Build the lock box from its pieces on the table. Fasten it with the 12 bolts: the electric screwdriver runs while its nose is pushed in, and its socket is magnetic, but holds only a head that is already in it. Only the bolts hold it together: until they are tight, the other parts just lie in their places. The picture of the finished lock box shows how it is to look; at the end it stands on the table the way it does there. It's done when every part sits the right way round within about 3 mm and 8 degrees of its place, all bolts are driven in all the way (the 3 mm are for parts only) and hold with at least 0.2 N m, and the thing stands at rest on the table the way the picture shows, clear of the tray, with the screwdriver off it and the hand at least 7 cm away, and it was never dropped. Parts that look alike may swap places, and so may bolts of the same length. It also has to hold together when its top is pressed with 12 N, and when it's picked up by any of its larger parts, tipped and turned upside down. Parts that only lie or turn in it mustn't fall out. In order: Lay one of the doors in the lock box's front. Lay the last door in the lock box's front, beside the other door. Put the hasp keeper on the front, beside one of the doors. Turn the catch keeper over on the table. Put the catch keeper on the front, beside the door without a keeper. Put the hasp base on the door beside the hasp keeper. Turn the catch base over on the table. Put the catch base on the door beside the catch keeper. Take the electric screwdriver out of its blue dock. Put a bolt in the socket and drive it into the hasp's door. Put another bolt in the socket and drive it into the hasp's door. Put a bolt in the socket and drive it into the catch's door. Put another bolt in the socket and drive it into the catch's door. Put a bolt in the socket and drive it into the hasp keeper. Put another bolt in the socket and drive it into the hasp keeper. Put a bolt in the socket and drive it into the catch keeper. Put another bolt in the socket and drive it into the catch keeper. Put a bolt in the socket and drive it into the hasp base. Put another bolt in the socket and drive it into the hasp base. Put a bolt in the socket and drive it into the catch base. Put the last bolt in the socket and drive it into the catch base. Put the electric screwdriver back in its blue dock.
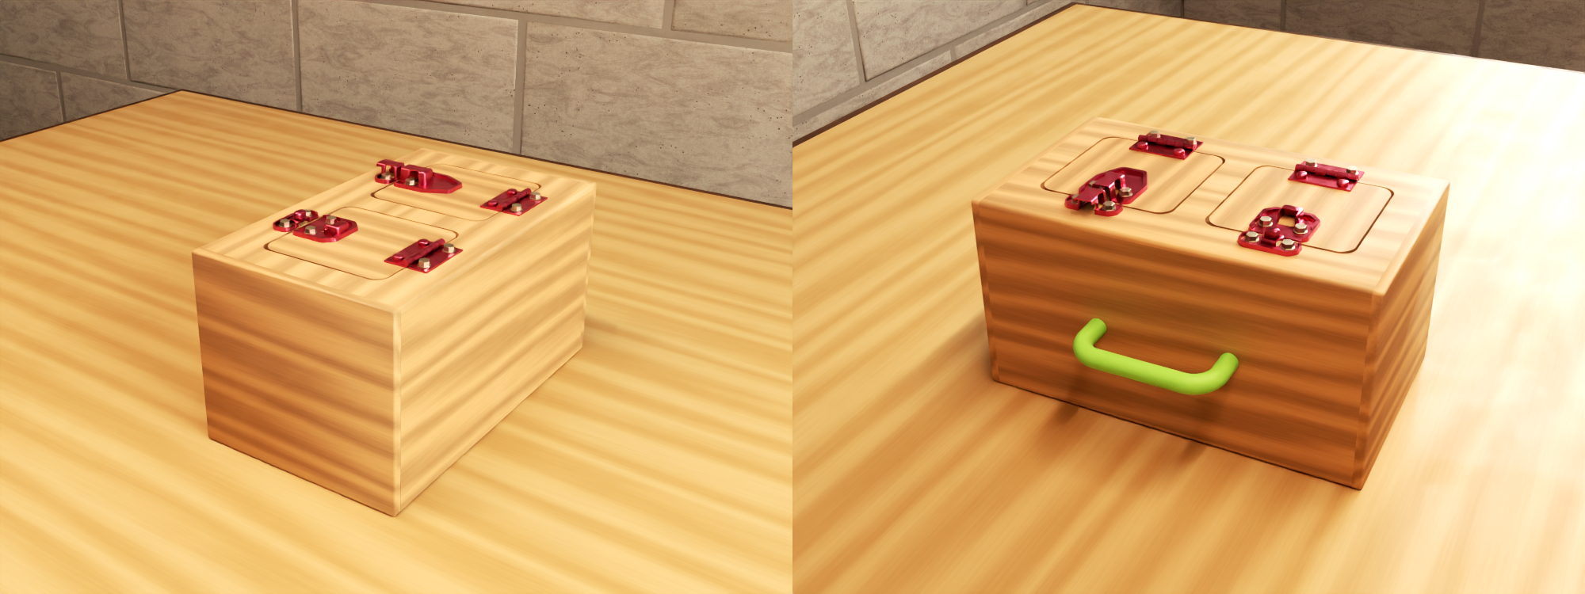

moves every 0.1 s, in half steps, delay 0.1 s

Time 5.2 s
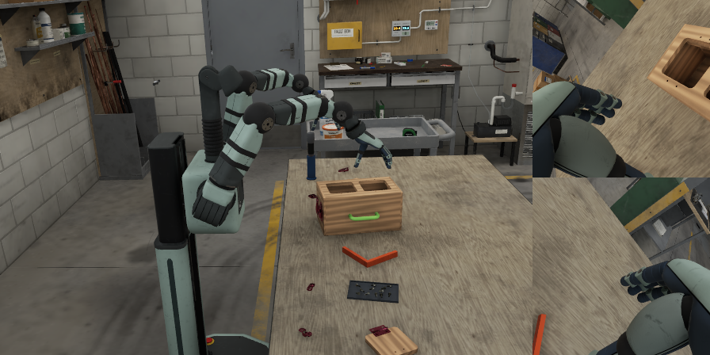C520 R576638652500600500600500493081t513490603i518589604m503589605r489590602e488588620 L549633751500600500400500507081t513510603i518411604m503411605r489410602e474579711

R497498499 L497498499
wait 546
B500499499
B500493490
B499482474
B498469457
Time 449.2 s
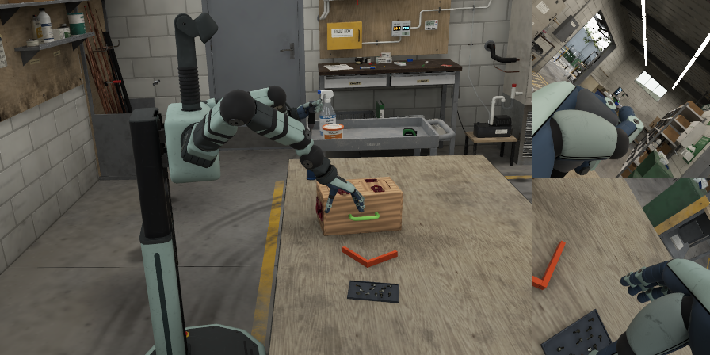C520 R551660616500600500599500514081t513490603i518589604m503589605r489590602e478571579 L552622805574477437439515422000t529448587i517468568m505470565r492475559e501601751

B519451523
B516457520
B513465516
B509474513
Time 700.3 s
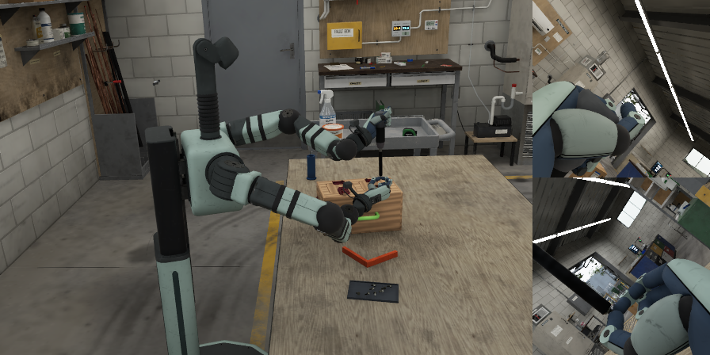C520 R588658676524471593596495473000t515534590i516545591m506538553r492536547e532650584 L598603672593468484493526404000t533447586i516469566m505473562r493476557e512614711

R496498501 Li501494477
R496498501 Li501494476r501487484
Li500494477
Li500494476
Rt500506496 Li500494477
Li500494476
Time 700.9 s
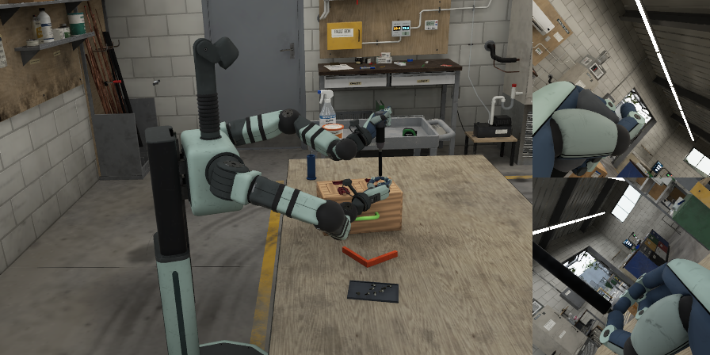C520 R588658676524472593596495474000t515534590i516545591m506538553r492536547e532649584 L598603672594468484493526404000t533447586i517470566m505473562r493476557e512614711

Li500494477
Li500494476
Li500494477
Li500494476
Li500494477
Li500494476
Li500494477
hold
hold
Li501494476
Li501494477
Li501494476
Li500494477
Li500494476
Li500494477
Li500494476
Li500494477
Li500494476
Li500494477
Li500494476
Li500494477
Li500494476r501487485
Li500494477
hold
hold
Li501494476
Li501494477
Li501494476
Li500494477
Li500494476
Li500494477
Li500494476
Li500494477
Li500494476
Li500494477
Li500494476
Li500494477
Li500494476r500488484
Li500494477
hold
hold
Li501494476
Li501494477
Li501494476r501488484
Li500494477
Li500494476
Li500494477
Li500494476
Li500494477
Li500494476
Li500494477
Li500494476
Li500494477
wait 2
Li501494476
Rt500507495 Li501494477
Li501494476
Li500494477
Li500494476m501489483
Li500494477
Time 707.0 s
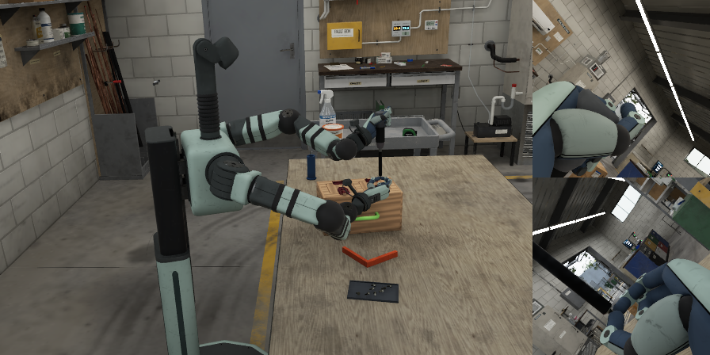C520 R588658676524472593596495474000t515534590i516545591m506538553r492536547e532650584 L598603672594468484493526404000t533447586i517470566m505473562r492475557e512614711

Li500494476
Li500494477
Li500494476
Li500494477
Li500494476
Li500494477
Li500494476
Li501494477r502487484
hold
hold
Li500494476m500489483
Li500494477
Li500494476
Li500494477r501488484
Li500494476
Li500494477
Li500494476
Li500494477
Li500494476
Li500494477
Li500494476
Li500494477r500488484
Li500494476
Li500494477m500489482
Li500494476
Li500494477
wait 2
Rt500505497i501496498 Li501494476
Rt500501499i500499499 Li501494477
Rt500499500i500501500 Li501494476r501488484
Li500494477
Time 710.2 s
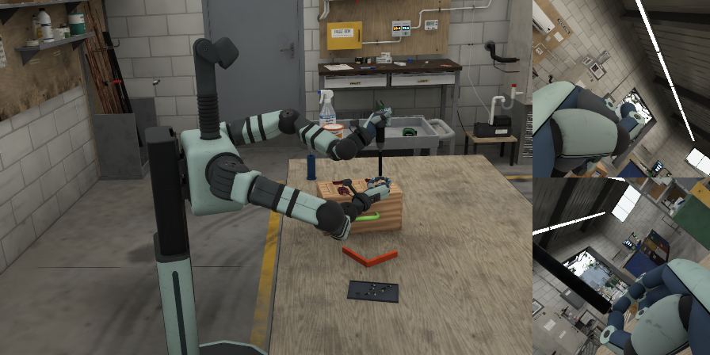C520 R588658676524472593596496474000t515534590i516545591m506538553r492536547e532650584 L598603672594468484493526404000t533447586i517470566m504473562r492475557e512614711

Rt500499500i500501500 Li500494476
Rt500498500i500502500 Li500494477
Rt500496500i499504500m500500501r500499501 Li500494476
Rt500494500i499506500m500499505r500499504 Li500494477
Rt500495501r500498505 Li500494476
Rm500500505r500499505 Li500494477
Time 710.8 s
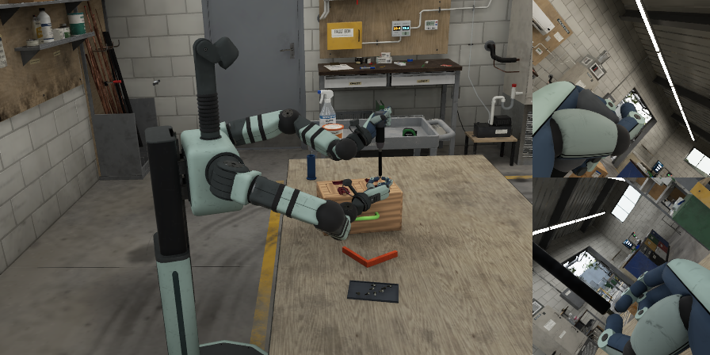C520 R588658676524472593596495474002t515530590i515550591m506538554r492535548e532650584 L598603672594469484493526404000t533447586i517470566m504473562r492475557e512614711

Rm500500505r500499504
Rr500500503
Rm500500502r500500502 Li501494476
R497500497m500500501 L496494501i501494477
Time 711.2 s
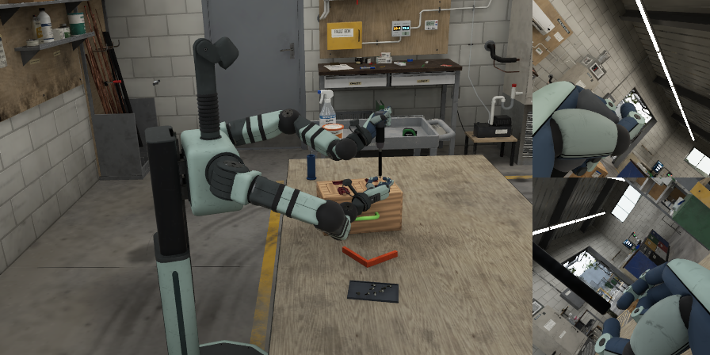C520 R588658676524472593596495474006t515526591i515552591m506537561r492534555e532650584 L598603672594469484493526404000t533447586i516469566m504473562r492475557e512614711

R496502493m500500501 L495490504i501494476
R491506486 L492486507500502500500i500494477
R489510479498498501500t500502500i500499501 L487484511500506500500i500494476
R488518464490496501500t500502499i500499500 L480480522500514500500i500494477m501489483
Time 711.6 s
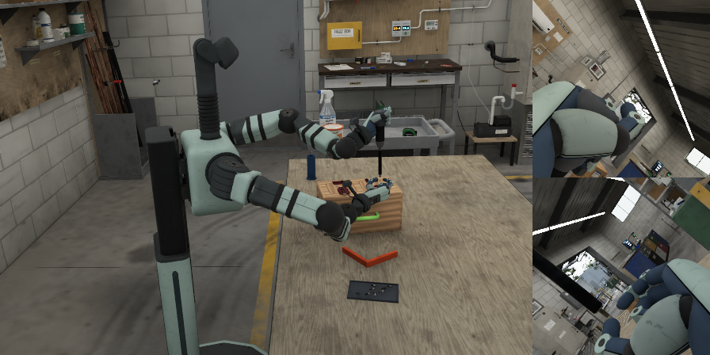C520 R587659673524472593596496474006t515526591i515552591m506537562r492534555e531650581 L597601673593468483492526404000t533447586i517470566m504473562r492475557e512612713

R487524448482494504500t500504498i501496499m500500499r500500499 L469480534500522500500i500494476
R483532432473492507500t500507497i501494497m500500497r500500497 L458484550501532502500i500494477
R484538421465488508500t500507497i501494497e460456412 L448490560501538502500i500494476
R483542413456486508500i501495498m500500497 L442492566500542500500i500494477
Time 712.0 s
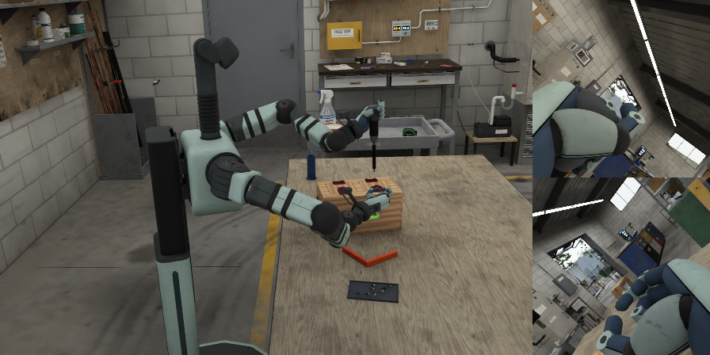C520 R585665663521485597597496478000t515530589i516549590m506537561r492534554e528645571 L592598679590469470477526406000t533447586i517470566m505473562r492475557e509607725

R482544409452484508500t499496502i499503502m500500502r500500503 L442496566500544500500i500494476
R485544410451484506500t500494503m500500502 L444500565500544500500i500494477
R488544413451482506500 L446510565500544500500
R486544414451482504500m499500502 L450520563500546500500
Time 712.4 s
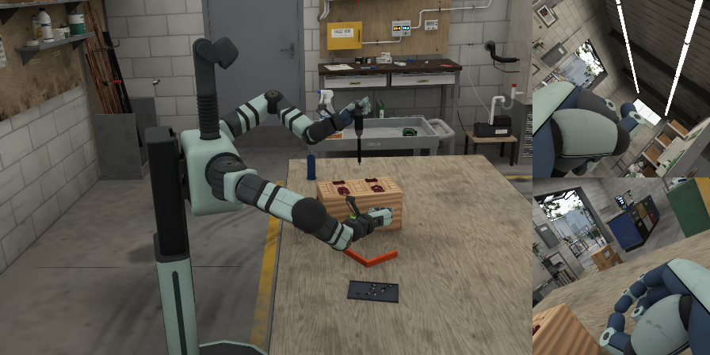C520 R581677642509523597600496492000t515530590i515549591m506537560r492534555e514632551 L579598693574469441447525419000t533447586i516470566m505473562r493475557e493605756

R482546415450484502500 L453530560501546502500
R480550416449484500500 L453540556501544502500
R480550416449482500500m500500501 L455548555501544502500
R482548415451482498500 L457554554501546502500i501494477
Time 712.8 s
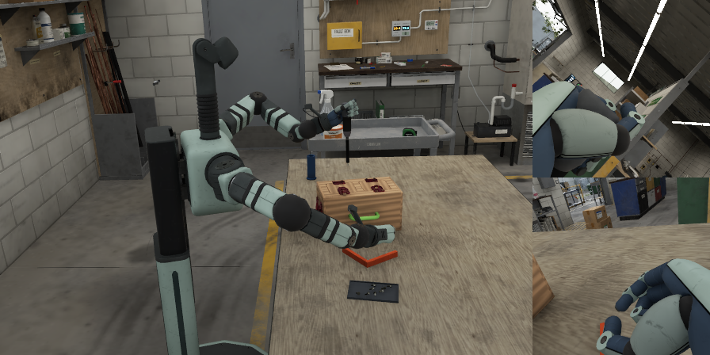C520 R577689623497556583600497505003t515528590i515550591m505537562r492534556e504628544 L569605705552469421424525440000t533447586i516470566m505473562r492475557e477611771

R481548418450482496500 L459552554500546500500
R481550418449484494500 L462548551502542499500
R481550418451484493500 L467544545502538499500
R482548422455484492500 L472538535503530501500
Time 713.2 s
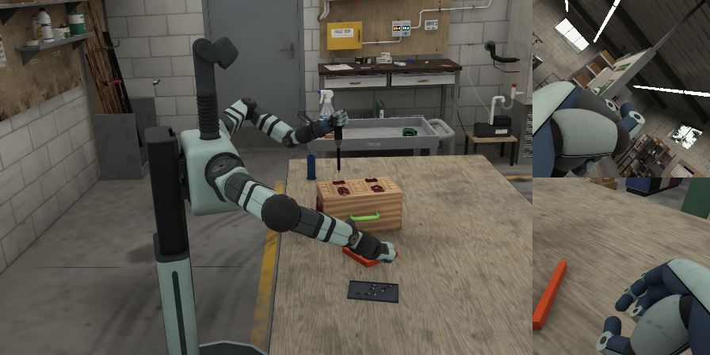C520 R574699607491579560599498517003t515528590i515550591m505537562r492534556e500627541 L561615714528468409410525464000t533447586i517470566m505473562r493475557e471616776

R485546429460484492500 L479532524503522501500m500489482
R488542445468488492500 L485520513502512499500i500494477
R492534463477492493500 L491512505502506499500
R493524479487496498500 L496504501r502487484
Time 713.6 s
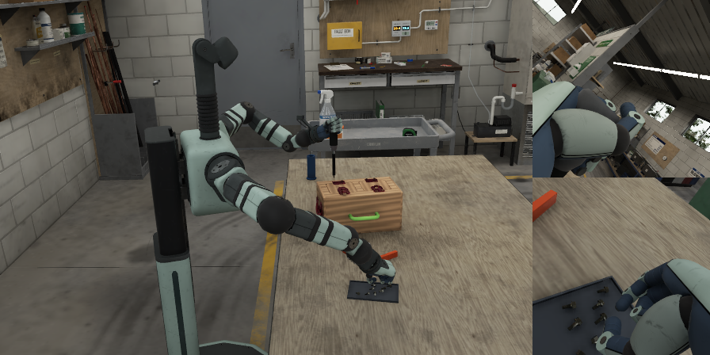C520 R570711590491594532596499528003t515528590i515550591m505537562r492534556e498628540 L556622720512469406405524480000t533447586i517470566m505473562r492475557e469621777

R497514491494498500500
R497506499
hold
Lm500489483
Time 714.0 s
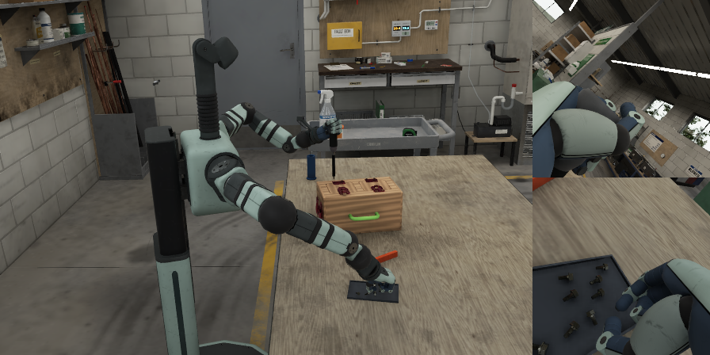C520 R570714588491596528596501530003t515528590i515550591m505537562r492534556e499628540 L556623720512469406405524480000t533447586i517470566m505473562r493475557e469621777

hold
hold
Lr501488484
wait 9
Lr500488484
hold
hold
hold
hold
hold
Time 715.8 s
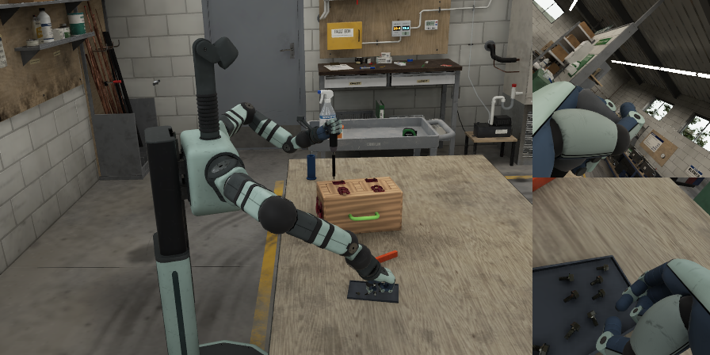C520 R570714588491596528596500530003t515528590i515550591m505537562r492534556e499628540 L556623720512469406405524480000t533447586i517470566m504473562r492475557e469621777

hold
hold
Lr501487485
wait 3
L497500499
L498504501
L498508501
L498510501
